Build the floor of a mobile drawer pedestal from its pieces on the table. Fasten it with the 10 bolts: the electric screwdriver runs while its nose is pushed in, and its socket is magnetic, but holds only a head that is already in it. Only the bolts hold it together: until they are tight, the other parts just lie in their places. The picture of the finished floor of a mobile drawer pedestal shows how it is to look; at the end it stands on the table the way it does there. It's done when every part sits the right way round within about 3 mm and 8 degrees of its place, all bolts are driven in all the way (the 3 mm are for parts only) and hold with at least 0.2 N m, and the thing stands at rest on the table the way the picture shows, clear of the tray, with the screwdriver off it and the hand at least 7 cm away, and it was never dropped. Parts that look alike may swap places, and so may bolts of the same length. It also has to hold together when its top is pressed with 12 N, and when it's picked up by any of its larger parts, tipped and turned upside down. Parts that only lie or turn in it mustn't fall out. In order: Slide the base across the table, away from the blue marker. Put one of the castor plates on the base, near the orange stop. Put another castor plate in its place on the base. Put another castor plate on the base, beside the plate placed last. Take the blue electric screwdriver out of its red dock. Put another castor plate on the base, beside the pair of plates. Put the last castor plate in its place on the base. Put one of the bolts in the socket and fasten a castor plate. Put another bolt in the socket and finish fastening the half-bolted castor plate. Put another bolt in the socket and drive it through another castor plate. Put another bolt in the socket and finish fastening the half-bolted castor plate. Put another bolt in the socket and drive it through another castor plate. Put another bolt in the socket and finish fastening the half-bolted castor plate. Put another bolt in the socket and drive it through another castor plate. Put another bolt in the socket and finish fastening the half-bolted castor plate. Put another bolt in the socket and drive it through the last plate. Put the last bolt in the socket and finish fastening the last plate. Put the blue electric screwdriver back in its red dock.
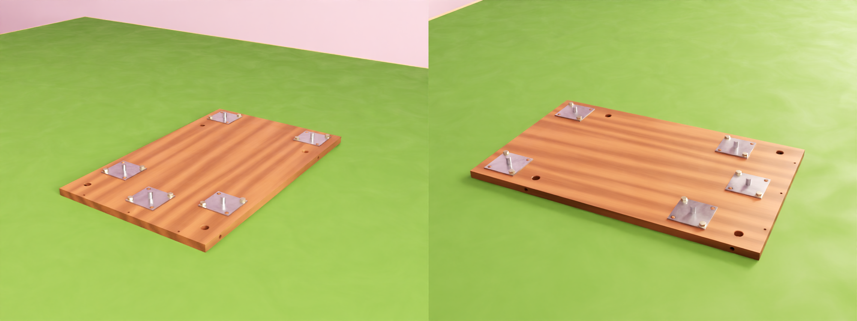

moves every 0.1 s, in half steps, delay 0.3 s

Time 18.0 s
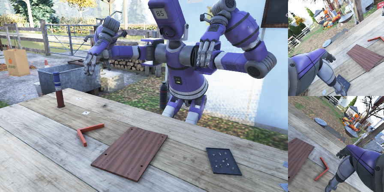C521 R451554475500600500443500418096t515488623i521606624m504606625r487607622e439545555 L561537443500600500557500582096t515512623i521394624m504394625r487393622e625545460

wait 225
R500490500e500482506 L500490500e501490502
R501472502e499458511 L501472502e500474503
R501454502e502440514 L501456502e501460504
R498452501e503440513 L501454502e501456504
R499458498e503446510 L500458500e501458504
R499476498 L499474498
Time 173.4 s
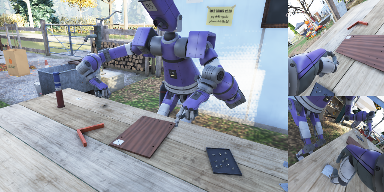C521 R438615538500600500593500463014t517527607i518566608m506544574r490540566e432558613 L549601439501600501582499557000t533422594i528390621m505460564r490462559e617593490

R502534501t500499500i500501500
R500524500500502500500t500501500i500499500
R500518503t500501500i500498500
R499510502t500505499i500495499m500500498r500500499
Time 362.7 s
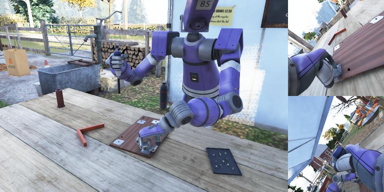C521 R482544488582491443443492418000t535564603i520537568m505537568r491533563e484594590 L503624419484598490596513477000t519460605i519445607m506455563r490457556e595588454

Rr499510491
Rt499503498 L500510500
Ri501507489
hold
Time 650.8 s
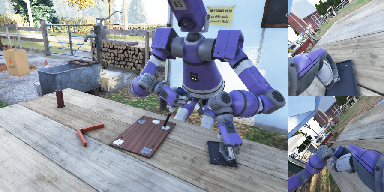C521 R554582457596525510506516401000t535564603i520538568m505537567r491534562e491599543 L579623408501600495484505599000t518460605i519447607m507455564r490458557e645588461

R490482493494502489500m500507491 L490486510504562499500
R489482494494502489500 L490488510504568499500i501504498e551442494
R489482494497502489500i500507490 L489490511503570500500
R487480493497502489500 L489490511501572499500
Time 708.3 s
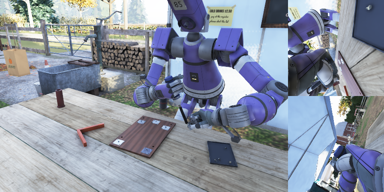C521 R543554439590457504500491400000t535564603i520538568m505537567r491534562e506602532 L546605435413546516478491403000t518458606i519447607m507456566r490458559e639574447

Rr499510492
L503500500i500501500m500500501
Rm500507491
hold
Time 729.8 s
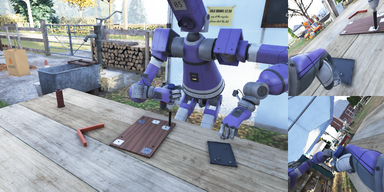C521 R548577471597495523523499403000t535564603i520538568m505537567r491533562e497605554 L587614426500600501585500552004t518467606i518439608m507457574r490460566e673539462

hold
hold
hold
Rr499510492
Rm499507491
hold
hold
hold
Ri502507490
hold
Rm500507491
Ri501507490
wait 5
Rr499511493
hold
Rm501507491
Ri500507490
hold
hold
Rr499510492
hold
Rm500507491
hold
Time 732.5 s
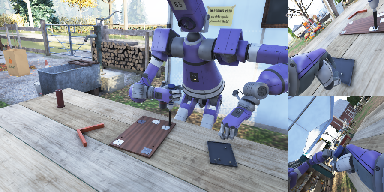C521 R548577471597496523523499403000t535564603i520538568m506537567r491534562e497605554 L587614426500600501585500552004t518467606i518439608m507457574r490460566e673539462

hold
Ri501507490
hold
hold
Rm499507491
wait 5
Rr499510491
Rm500507490
hold
hold
hold
Rm501507491
hold
Rr499510492
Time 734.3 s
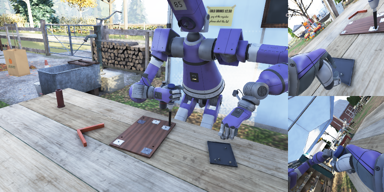C521 R548577471597496523523499403000t535564603i520538568m506537567r490533562e497605554 L587614426500600501585500552004t518467606i518439608m507457574r490460566e673539462

hold
hold
Rm500507491
Ri502507489
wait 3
Ri501507490
hold
hold
R499500501
R500500503m499507491
hold
R500498503i500507490
hold
Rm500507491
hold
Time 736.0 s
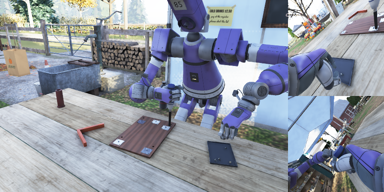C521 R548578471597495523523499403000t535564603i520538568m505537567r490533562e497605555 L587614426500600501585500552004t518467606i518439608m507457574r490460566e673539462

Rr500511493
hold
R500500500
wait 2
Rr499510492
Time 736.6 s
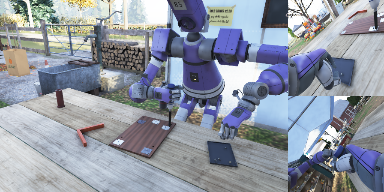C521 R548578472597495523523499403000t535564603i520538568m505537567r491534562e497605555 L587614426500600501585500552004t518467606i518439608m507457574r490460566e673539462

Ri501507490m501507491
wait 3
Re517510500
Rm500507491
hold
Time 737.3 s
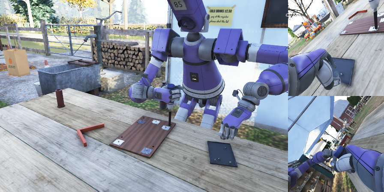C521 R548578472597495523523499403000t535564603i520538568m506537567r491534562e497605555 L587614426500600501585500552004t518467606i518439608m507457574r490460566e673539462

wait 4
R500500500500502500500i502507489
hold
hold
Rr499510491
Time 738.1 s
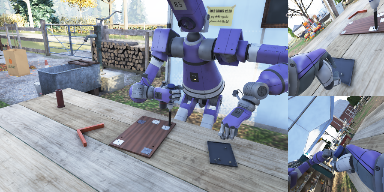C521 R548578472597495523523499403000t535564603i520538568m506537567r491534562e498606555 L587614426500600501585500552004t518467606i518439608m507457574r490460566e673539462

hold
Ri501507490m499507491
hold
hold
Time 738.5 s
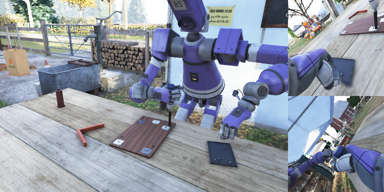C521 R548578471597495522522498403000t535564603i521538568m506537567r491534562e498606555 L587614426500600501585500552004t518467606i518439608m507457574r490460566e673539462

Rr499510492
Rm500507491
Ri500507490
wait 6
Rm501507491
hold
Ri501507490
hold
hold
Rm500507491
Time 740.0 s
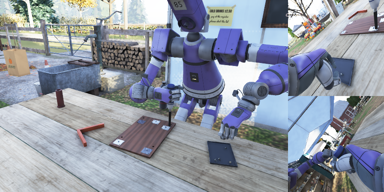C521 R548578471597495522522499403000t535564603i520538568m506537567r491534562e498606555 L587614426500600501585500552004t518467606i518439608m507457574r490460566e673539462

hold
hold
hold
hold
Rr499511493
Ri502507490
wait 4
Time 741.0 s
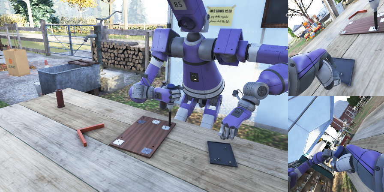C521 R548578471597495522522499403000t535564603i521538568m506537567r491534562e498606555 L587614426500600501585500552004t518467606i518439608m507457574r490460566e673539462

hold
Ri501507489
Rr499510492
hold
hold
Ri500507490m499507491
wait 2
Rm500507491r500510492
